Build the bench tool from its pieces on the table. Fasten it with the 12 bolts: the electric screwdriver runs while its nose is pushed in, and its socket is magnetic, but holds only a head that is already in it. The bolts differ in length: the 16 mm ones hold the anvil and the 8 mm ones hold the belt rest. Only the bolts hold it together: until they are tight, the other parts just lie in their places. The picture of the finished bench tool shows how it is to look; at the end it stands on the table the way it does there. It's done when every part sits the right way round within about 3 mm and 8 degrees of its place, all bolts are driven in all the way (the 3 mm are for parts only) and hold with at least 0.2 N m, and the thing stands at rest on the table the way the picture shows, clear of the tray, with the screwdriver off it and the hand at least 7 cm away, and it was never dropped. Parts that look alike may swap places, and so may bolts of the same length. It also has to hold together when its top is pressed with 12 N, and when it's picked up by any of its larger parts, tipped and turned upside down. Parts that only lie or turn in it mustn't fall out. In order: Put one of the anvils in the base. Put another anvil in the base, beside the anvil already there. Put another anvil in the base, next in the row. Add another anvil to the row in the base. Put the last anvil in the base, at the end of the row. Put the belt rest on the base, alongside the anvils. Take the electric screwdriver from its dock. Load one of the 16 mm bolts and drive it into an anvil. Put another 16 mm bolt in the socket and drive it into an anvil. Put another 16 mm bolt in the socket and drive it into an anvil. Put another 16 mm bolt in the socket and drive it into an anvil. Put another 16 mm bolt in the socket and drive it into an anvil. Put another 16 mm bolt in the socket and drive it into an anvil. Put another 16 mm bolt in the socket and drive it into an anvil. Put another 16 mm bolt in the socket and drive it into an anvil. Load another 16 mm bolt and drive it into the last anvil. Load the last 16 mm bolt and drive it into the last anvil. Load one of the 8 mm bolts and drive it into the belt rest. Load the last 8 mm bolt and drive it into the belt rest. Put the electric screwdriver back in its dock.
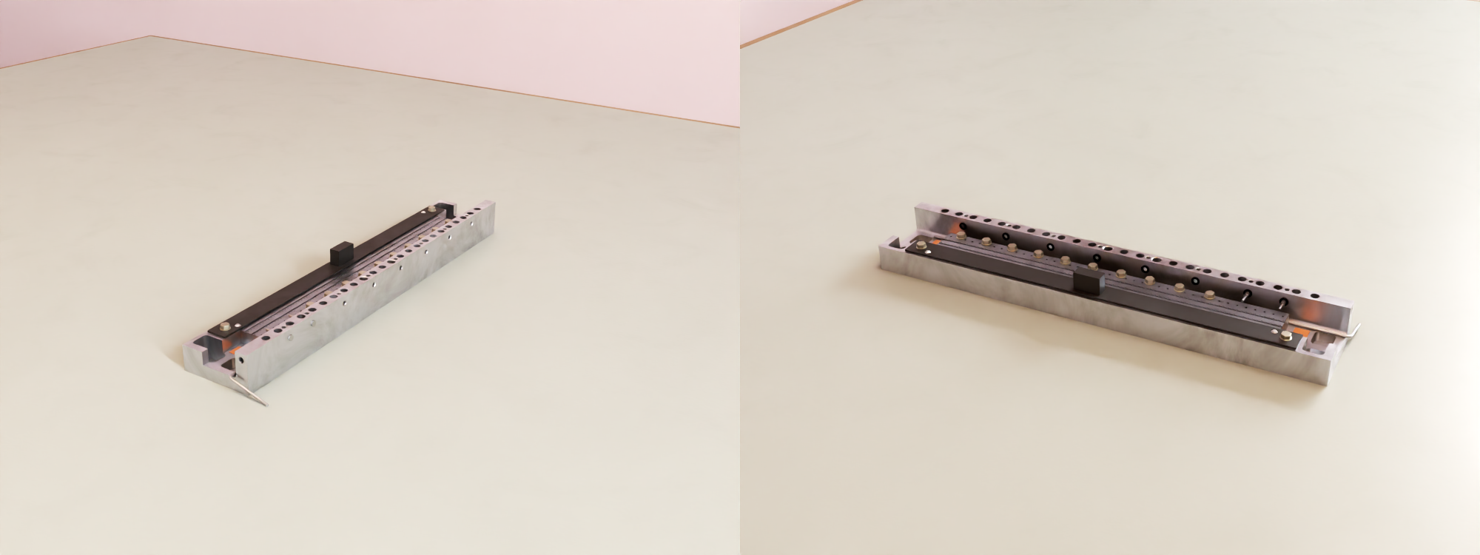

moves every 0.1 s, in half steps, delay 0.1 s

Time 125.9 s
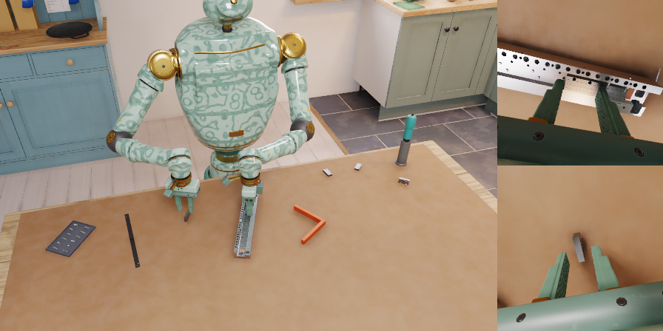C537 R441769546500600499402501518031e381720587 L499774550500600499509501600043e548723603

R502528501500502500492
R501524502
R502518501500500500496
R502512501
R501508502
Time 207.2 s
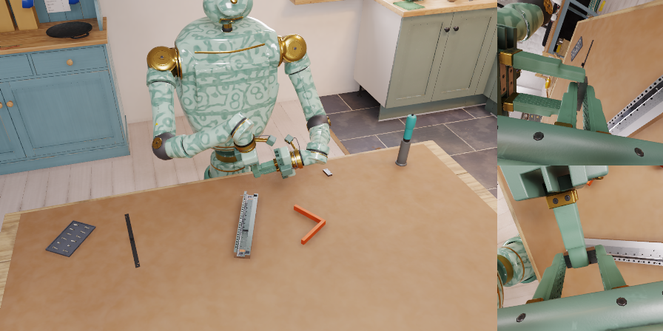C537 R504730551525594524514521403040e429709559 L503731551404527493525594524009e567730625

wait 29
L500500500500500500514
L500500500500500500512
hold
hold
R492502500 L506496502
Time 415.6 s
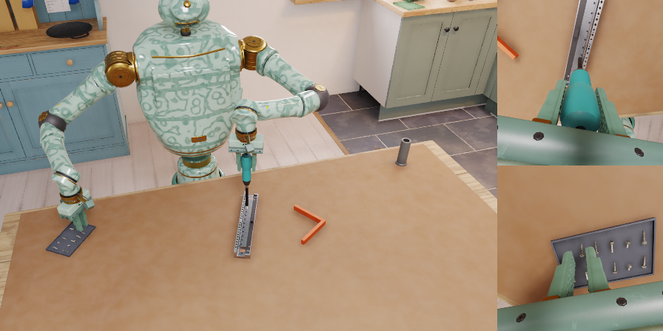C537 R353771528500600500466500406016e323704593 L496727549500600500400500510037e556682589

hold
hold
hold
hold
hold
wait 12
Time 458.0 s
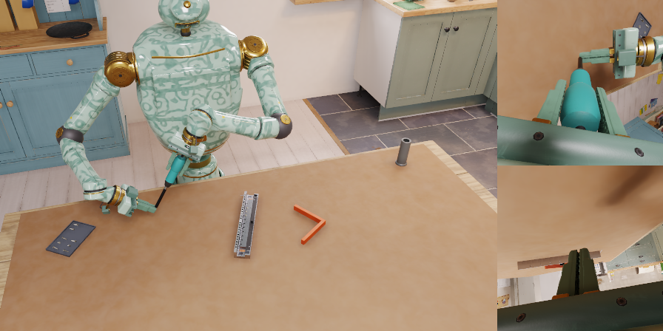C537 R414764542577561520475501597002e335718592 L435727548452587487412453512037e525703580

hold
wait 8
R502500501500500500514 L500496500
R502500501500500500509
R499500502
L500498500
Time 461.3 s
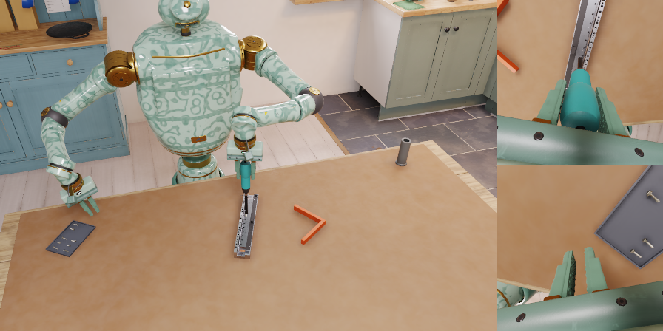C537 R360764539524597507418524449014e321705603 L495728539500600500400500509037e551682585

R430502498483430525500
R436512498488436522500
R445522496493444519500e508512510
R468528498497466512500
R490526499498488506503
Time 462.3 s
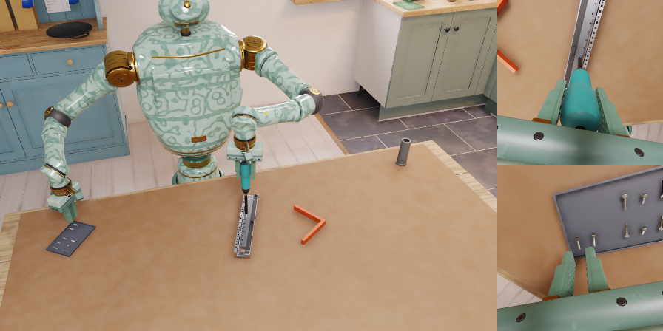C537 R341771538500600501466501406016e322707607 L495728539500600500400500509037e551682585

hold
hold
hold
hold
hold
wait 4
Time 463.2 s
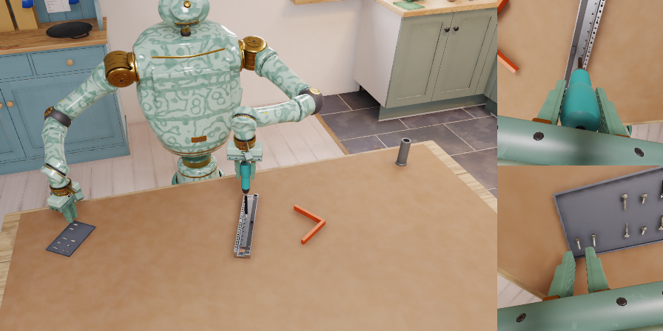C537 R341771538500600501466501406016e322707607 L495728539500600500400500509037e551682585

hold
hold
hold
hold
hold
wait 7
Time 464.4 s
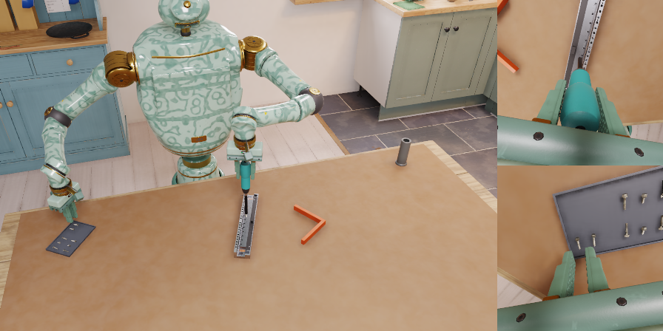C537 R341771538500600501466501406016e322707607 L495728539500600500400500509037e551682585

hold
hold
hold
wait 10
L498498499
L496502499
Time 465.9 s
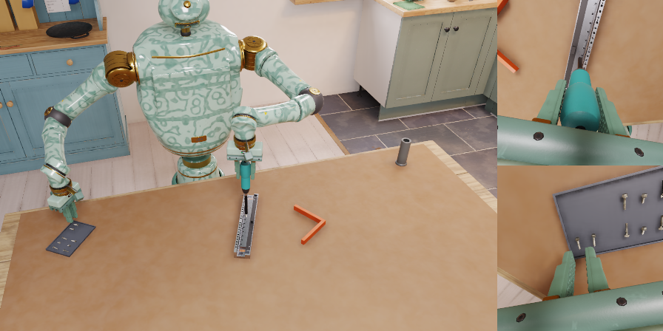C537 R341771538500600501466501406016e322707607 L495728539500600500400500509037e551682585

L496504499
L497502497
L496500499
L498502501
hold
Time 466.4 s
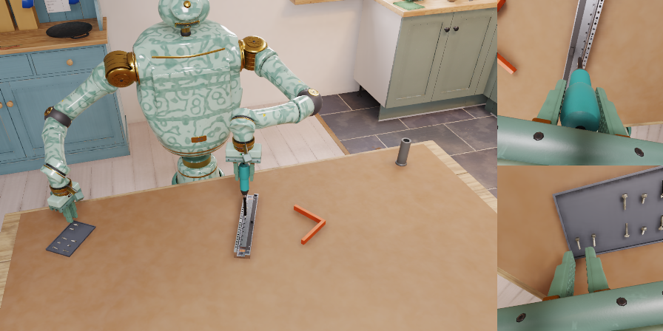C537 R341771538500600501466501406016e322707607 L494729539500600500400500509037e550683584

L500500500
L500500500
L500500500
L501502502
L499504502
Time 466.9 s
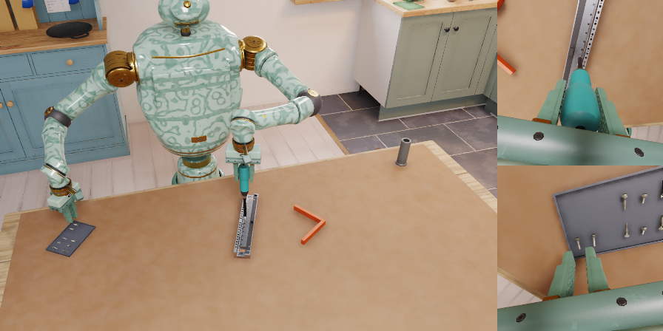C537 R341771538500600501466501406016e322707607 L494730538500600500400500509037e550684584

L499504502
L499504502
L499502502
hold
hold
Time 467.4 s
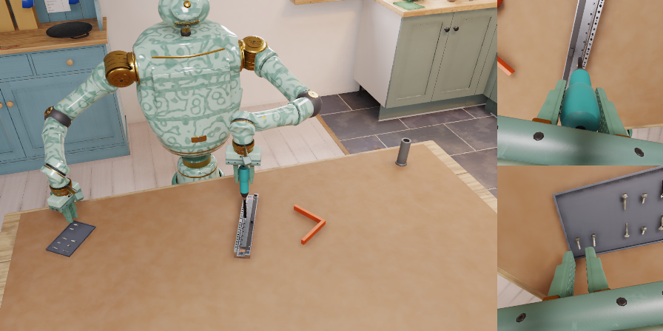C537 R341771538500600501466501406016e322707607 L494731539500600500400500509037e550685585

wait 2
R500500500500500500494 L499498502
R500504500505500497500 L500504500
R500510500512500495500 L500508500
R500516500516500494500 L500510500
R501520502519500492500 L500512500
R501516502516500494500 L502510501
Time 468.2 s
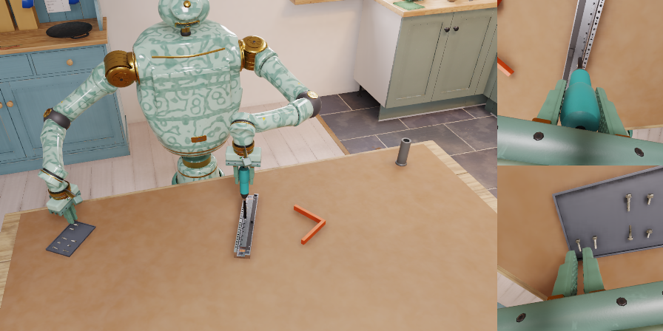C537 R341773538503600508466509406009e323707603 L494733539500600500400500509037e549686585

R500512500509500496500 L502508501
R500510500505500497500 L500508500
R500508500 L500510500
R499506498
L501508502
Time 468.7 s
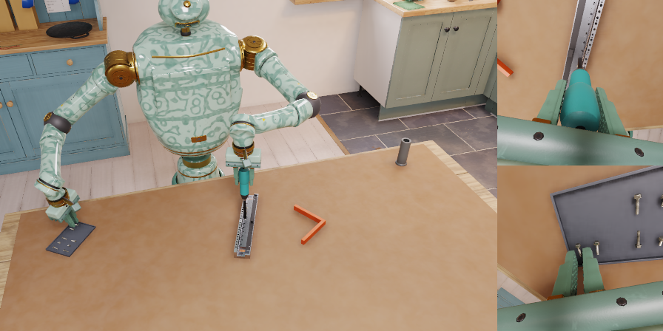C537 R341777538507598517467518407009e324709599 L494733538500600500400500509037e549686585

R501502496493500502500
R501502496488500505500 L502508501
R500504500484500506500
R498504499480500507500 L500510500
R498502499482500506500e505512535
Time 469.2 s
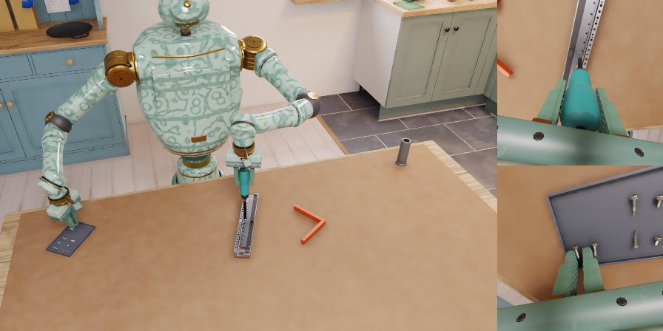C537 R341778538504599509466510406009e324710602 L494734538500600500400500509037e549686585

R498502499488500505500 L501512502
hold
hold
hold
R500500500500500500503
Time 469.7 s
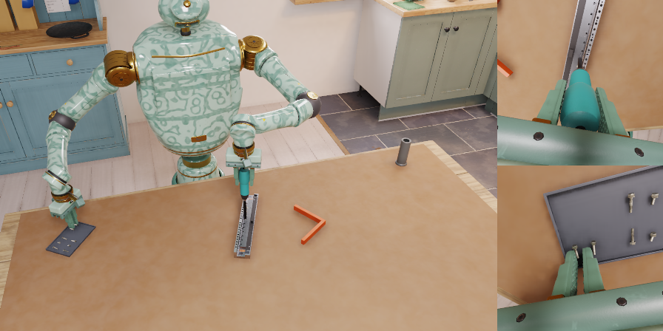C537 R341778538500600500466500406009e325711607 L494734539500600500400500509037e549686585

R500500500500500500503
R500500500500500500497
L502508501
hold
hold
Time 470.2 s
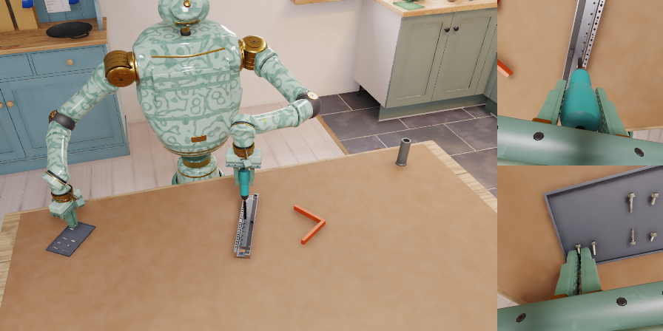C537 R341778538500600500466500406005e325711607 L494734539500600500400500509037e549687585

R500500500500500500497
L500508500
hold
hold
hold
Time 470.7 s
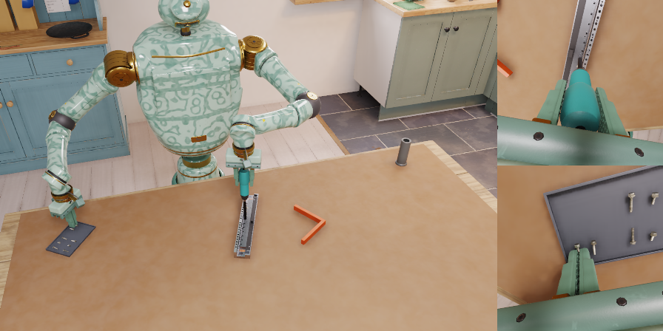C537 R341778538500600500466500406002e325711607 L494734538500600500400500509037e549687585

R502500501500500500504 L500508500
L500510500
R500500500
L501510502
hold
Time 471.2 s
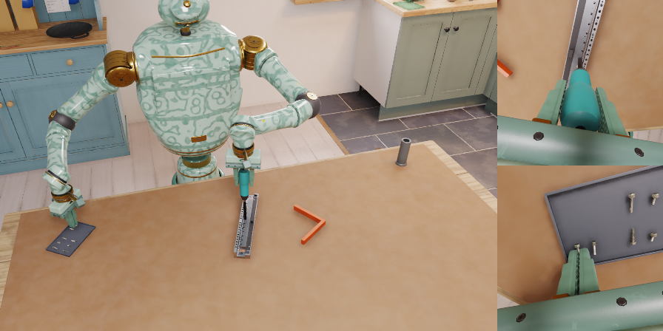C537 R341778538500600500466500406002e325711607 L494734538500600500400500509037e549687585

L501510502
hold
hold
L502510501
hold
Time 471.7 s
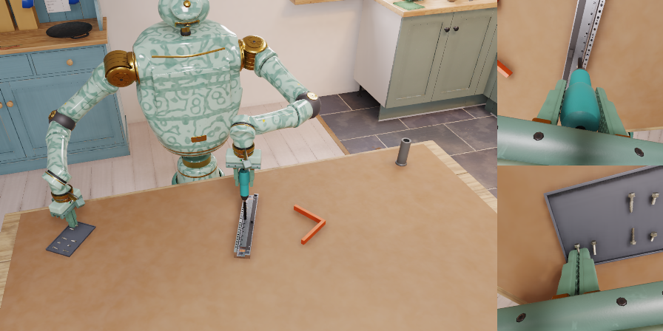C537 R341778538500600500466500406002e325711607 L494735539500600500400500509037e549687585

hold
hold
hold
hold
hold
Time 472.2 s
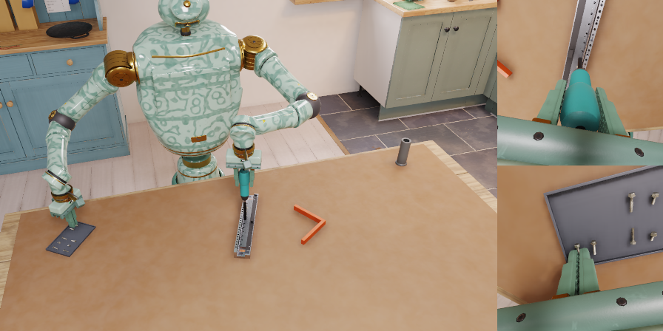C537 R341778538500600500466500406002e325711607 L494735538500600500400500509037e549687585

hold
hold
hold
hold
hold
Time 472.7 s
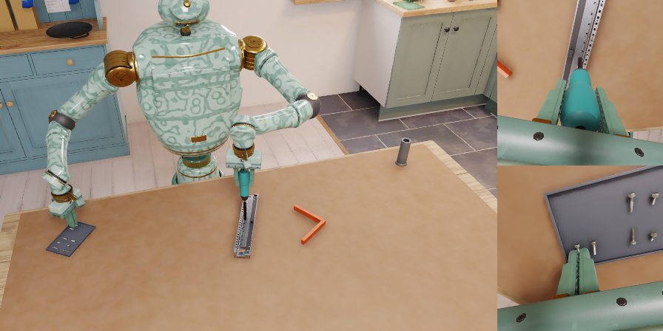C537 R341778538500600500466500406002e325711607 L494735538500600500400500509037e549687585

hold
hold
hold
hold
hold
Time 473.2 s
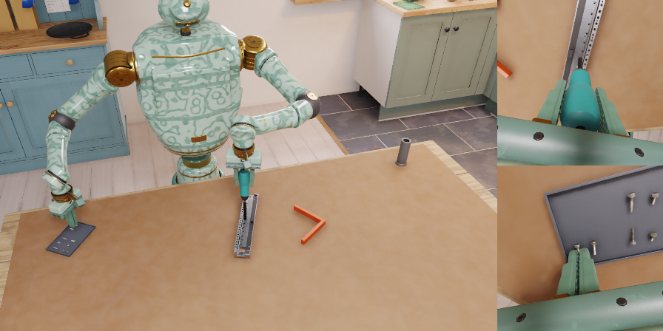C537 R341778538500600500466500406002e325711607 L494735538500600500400500509037e549687585

hold
hold
hold
hold
hold
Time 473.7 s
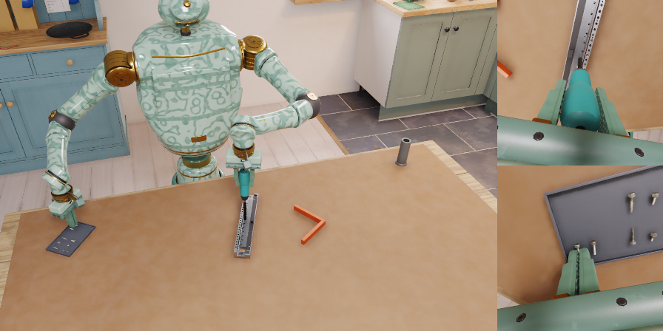C537 R341778538500600500466500406002e325711607 L494735538500600500400500509037e549687585

hold
hold
hold
hold
hold
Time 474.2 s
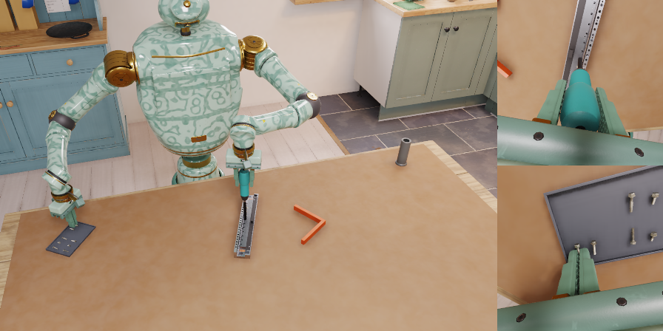C537 R341778538500600500466500406002e325711607 L494735538500600500400500509037e549687585

hold
hold
hold
hold
hold
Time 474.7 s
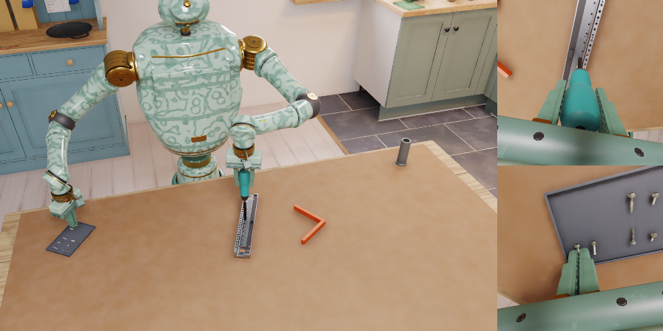C537 R341778538500600500466500406002e325711607 L494735538500600500400500509037e549687585

hold
hold
hold
hold
hold
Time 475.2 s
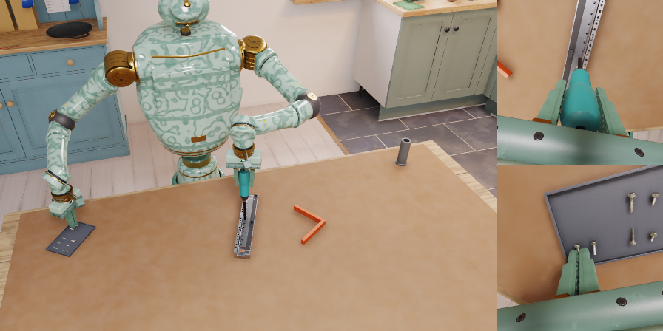C537 R341778538500600500466500406002e325711607 L494735538500600500400500509037e549687585

hold
hold
hold
hold
hold
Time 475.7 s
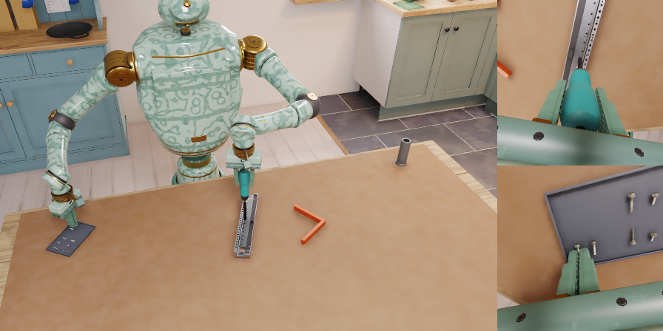C537 R341778538500600500466500406002e325711607 L494735538500600500400500509037e549687585

hold
hold
hold
hold
R500494500
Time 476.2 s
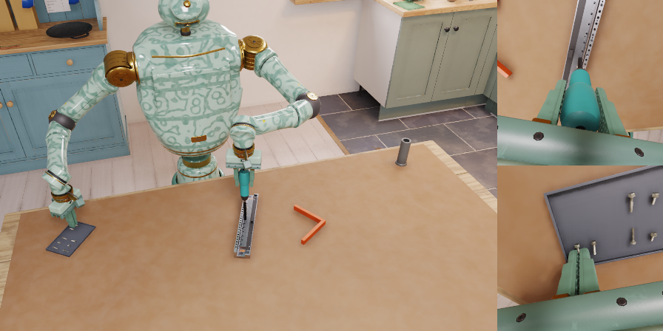C537 R341778538500600500466500406002e325711607 L494735538500600500400500509037e549687585

R500482500 L499502502
R504468501 L499496502
R508454500501498498500 L499490502
R529454499503494490500 L498476501
R565468503506486477500e498496485 L495450503e503474490
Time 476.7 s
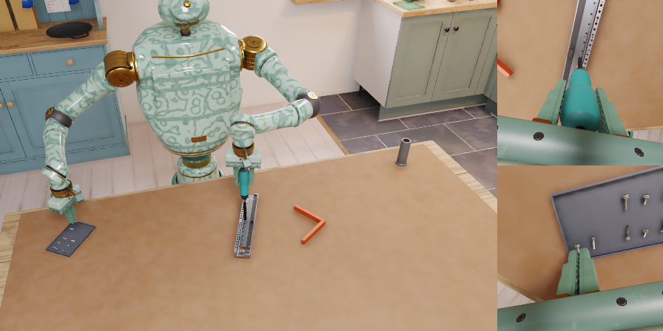C537 R342771538501600499467500406002e322707607 L494734538500600500400500509037e549686585

R593484508507478467500 L474440505498500506500
R601494508506476462500 L437454510495500517500
R603496509504476462500e524528488 L408470513493500525500
R604496507502476461500 L394480517492500529500
R604496505500478461500 L391484521492500531500
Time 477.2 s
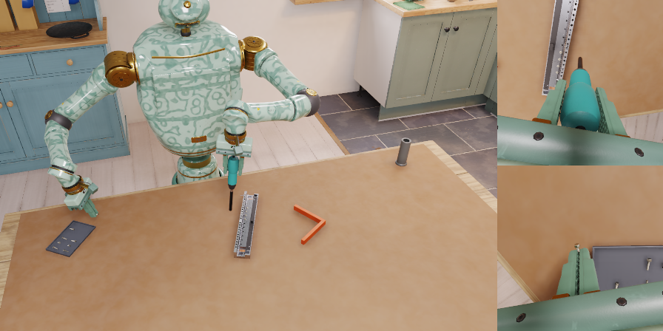C537 R364767539527596507486511402002e324710603 L482723540489599497401490509037e547683582

R602500504499478458500e542546490 L391486521492500531500e459544491
R604502505497478458500 L389484520492500531500
R604500505496480460500 L391484523492500531500
R606496507494482459500e555546496 L399490521493500527500
R605494509492482459500 L417504515494500521500
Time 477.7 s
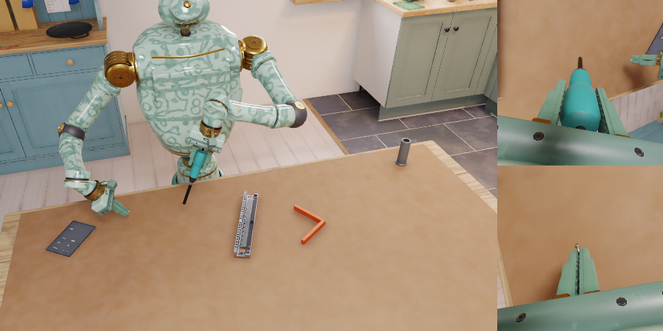C537 R392767540558580515511511401002e335721600 L452719546463592490408464511037e536692579

R593496510493484465500 L440512509496500515500
R569496506495490474500e548530500 L464516503
R545498504496494482500 L484512500
R520498501
hold
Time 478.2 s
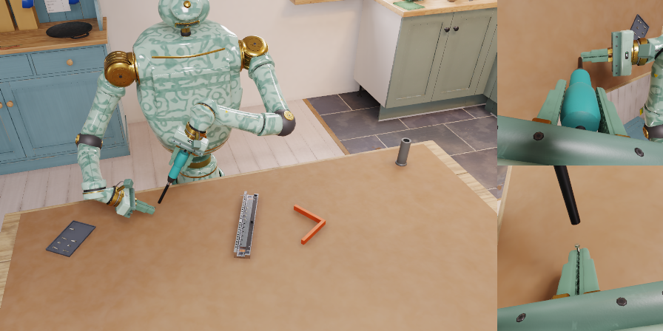C537 R414766542576562520525500403002e348730600 L438722547453587487412454512037e527700579

hold
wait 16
L499500502
L497504503
L493510504e492516506
L493512504
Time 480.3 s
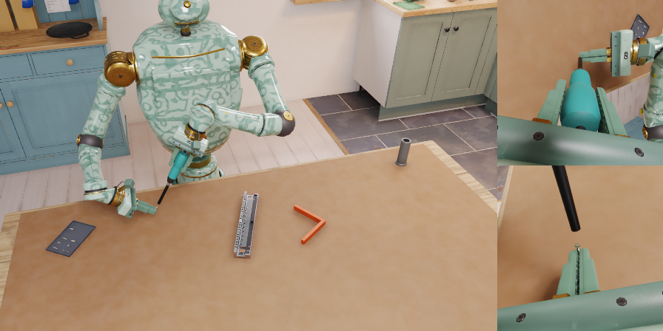C537 R414766542576561520525500403002e349730600 L437723548453587487412454512037e527700579

L493512502
L494510500
L494508500
L496506501
L496504501
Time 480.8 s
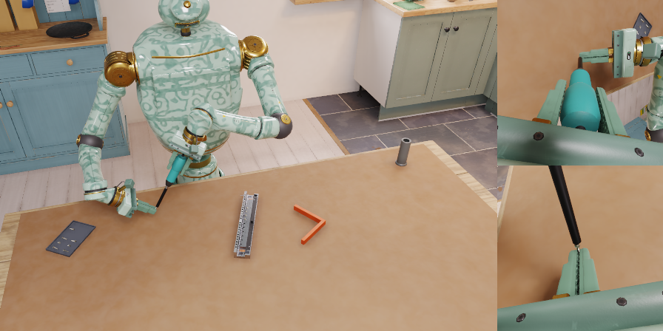C537 R414766542576561520525500403002e349730600 L436726548453587487412454512037e525703580

L496504501
L496506501
L494508500499500502500
L494508500
L496506501
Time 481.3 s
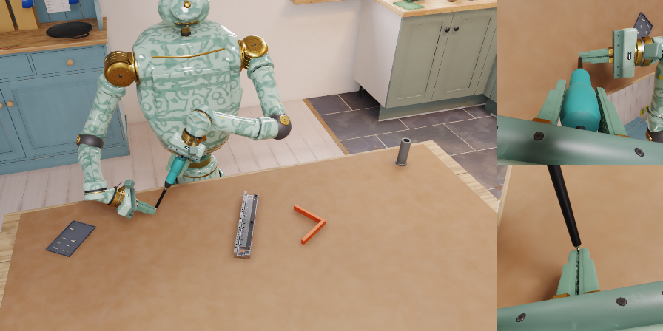C537 R414766542576562520525500403002e349730600 L435728548453587487412454513037e524704581

L498506501
hold
L498502499
L499502498
L497502497
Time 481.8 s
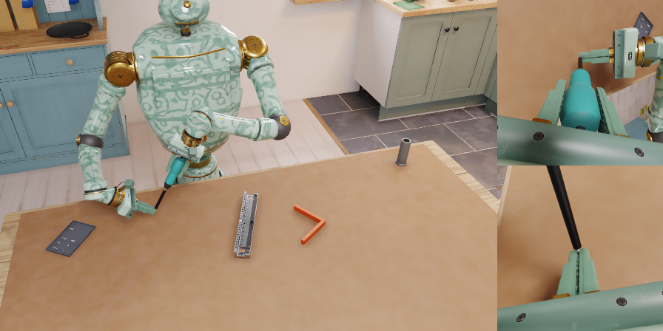C537 R414766542576562520525500403002e349730600 L434728548452587487412454513037e524705581

L496500499
hold
L499498502
L501496502
L504496501
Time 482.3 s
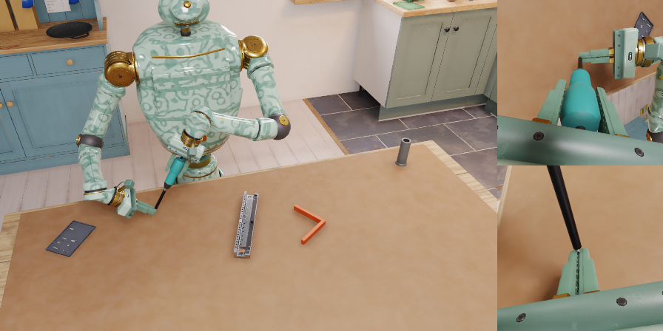C537 R414766542576562520525500403002e349730600 L434728548453587488412454513037e524704581

L502496501
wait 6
L499496502
hold
hold
hold
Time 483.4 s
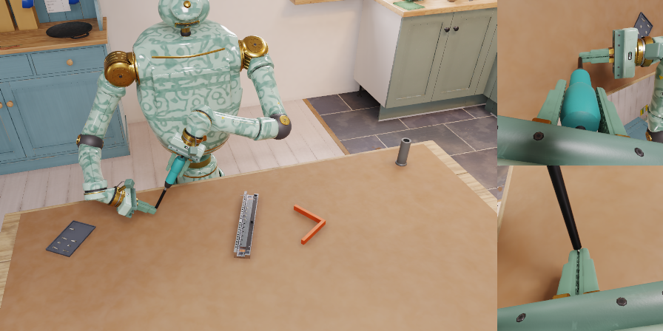C537 R414766542576561520525500403002e349730600 L435728548453587487412454513037e524704581

L502496501
hold
hold
L499496502
hold
hold
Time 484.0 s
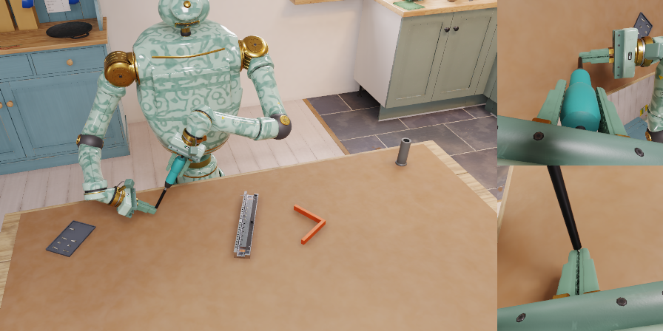C537 R414766542577561520525500403002e349730600 L435728548452587487412454512037e524704581

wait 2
L500498500
R499500502500500500515
R499500502500500500509
hold
L499498502
R498494499 L503492503
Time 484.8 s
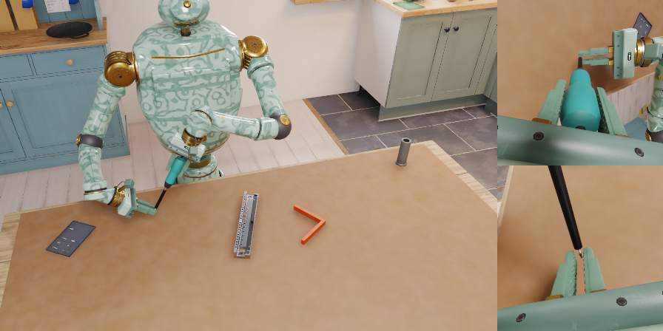C537 R414766542577561520525500403011e349730600 L435728548452587487412454513037e524704581

R491488496 L509480504
R475484491499500502500 L528472503501500498500
R458484487502504509500 L554474500503500490500
R439488482505508520504 L577478489505500483500
R416498474508514533500e455462484 L593484477506500477500e545452495
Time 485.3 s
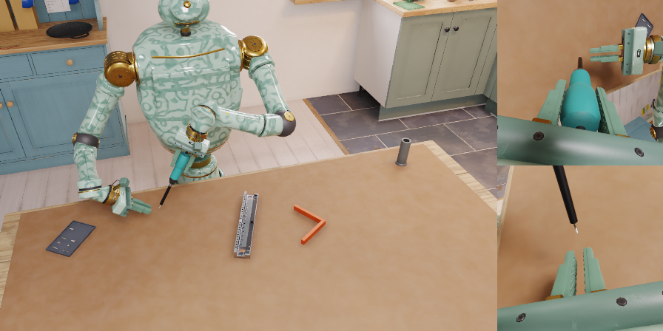C537 R409763540575563519524501403011e344727598 L441723548455588488411456512037e529700580

R403500468508520541500 L604488467507500473500
R403498466507522543500 L610490467508500471500
R405500467505524543500e460458479 L612490468508500471500
R402506466505524545500 L616492469507500473500
R397508467503526544500 L618492469508500471500
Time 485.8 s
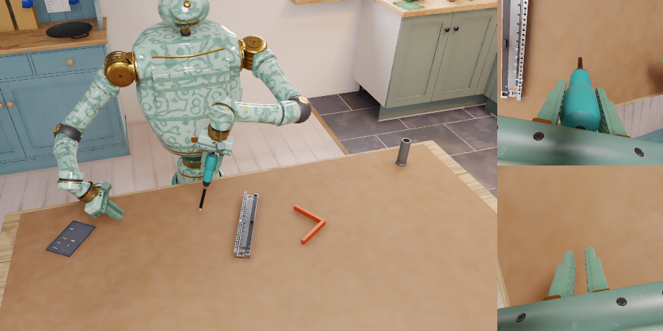C537 R384763532551585513503513401015e332716593 L468721540478597494403478510037e541686579

R395504468499526543500e478468490 L620492470506500470500e528462510
R396504470497528543500 L597504476504500476500
R401506468495528542500 L557524488504500486500
R413512469494526538500 L524534496502500492500
R428520475494520531500 L509530498
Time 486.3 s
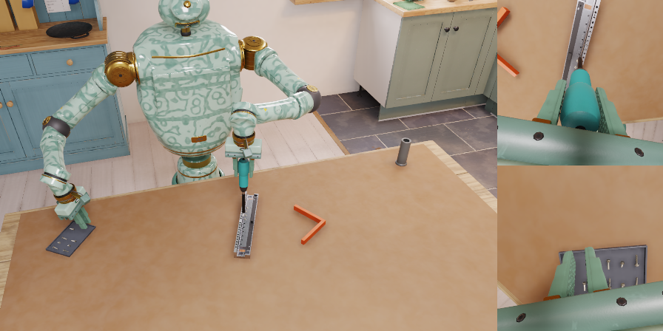C537 R357765523516599504473508404015e326707590 L494722534499600500400499509037e548679582

R452526485494514521500e511512497 L502518501
R479524492497506510500
R498518499
hold
hold
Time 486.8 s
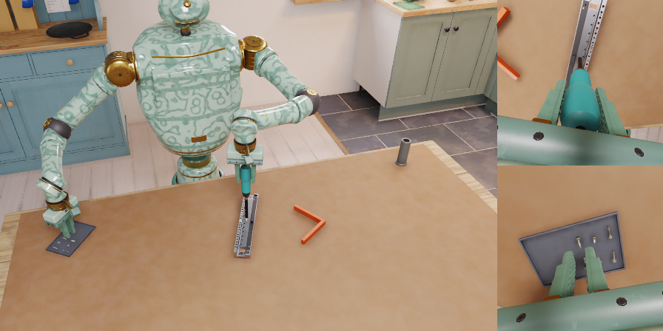C537 R346770518500600500462500407015e328709589 L495727533500600500400500509037e548682582

hold
R500500500
hold
hold
hold
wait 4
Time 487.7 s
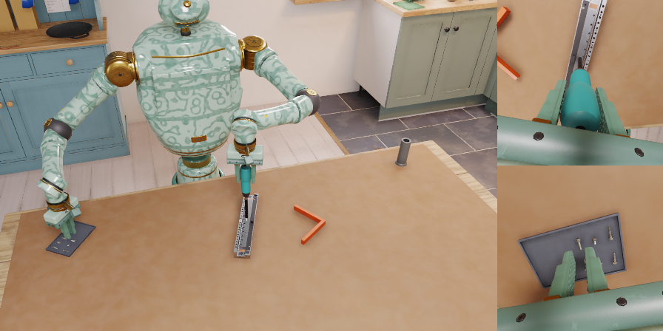C537 R346771518500600500463500407015e328709589 L495727533500600500400500509037e548682582

hold
hold
hold
hold
hold
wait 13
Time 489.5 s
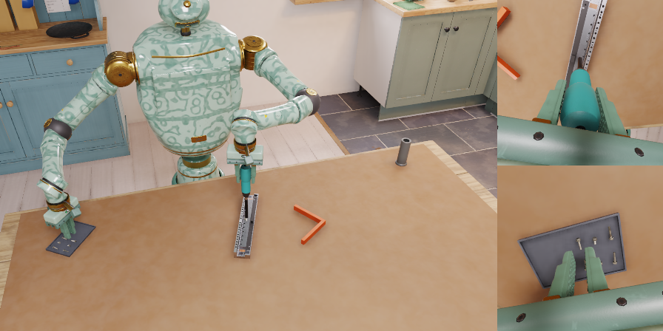C537 R346771518500600500463500407015e328709589 L495727533500600500400500509037e548682582

hold
hold
hold
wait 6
L496498501
L494502500
